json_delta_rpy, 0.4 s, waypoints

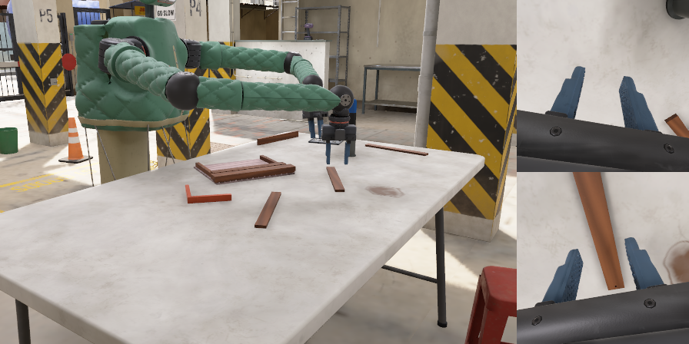R 957 -190 76, 0 0 -100, 92 39 -1, 49. L 762 173 83, 16 -9 -98, 86 -47 18, 40. Base. Camera 1388 -1718 470, -41 87 -27, 90 43 0

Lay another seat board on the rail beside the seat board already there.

{"right": {"position": {"x": -13.3, "y": 27.2, "z": -60.5}, "rotation": {"roll": 0.3, "pitch": -0.1, "yaw": 0.5}}}
